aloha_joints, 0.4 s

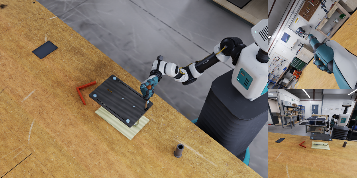R joints 31 19 120 55 -53 76, 583 -142 389, 28 96 7, 96 -29 3, 0, tips 64 96 80, 22 32 66, 5 30 65, -11 31 68, -28 39 71. Torso joints 287. Base. Camera 1193 520 1703, -35 -47 -81, -84 54 5
[0.536, 0.323, 2.102, 0.958, -0.926, 1.326, 0.00, 0.064, 0.096, 0.080, 0.022, 0.032, 0.066, 0.005, 0.030, 0.065, -0.011, 0.031, 0.068, -0.028, 0.039, 0.071, 0.287, 0.000, 0.000, 0.000]

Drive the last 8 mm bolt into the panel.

[0.527, 0.334, 2.096, 0.971, -0.915, 1.314, 0.00, 0.064, 0.096, 0.080, 0.022, 0.035, 0.062, 0.005, 0.033, 0.060, -0.012, 0.033, 0.063, -0.028, 0.039, 0.070, 0.287, 0.000, 0.000, 0.000]
